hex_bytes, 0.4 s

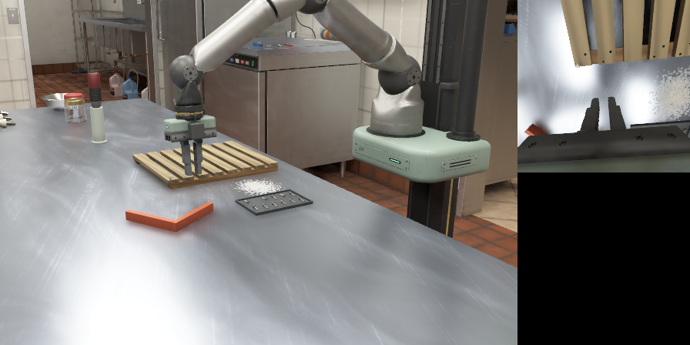R -154 395 1287, 4 100 -8, 87 0 49, 14. Base. Camera 455, 0 30 95, 100 0 0

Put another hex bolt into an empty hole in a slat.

5A790985B808B6C7FFDF6800800800
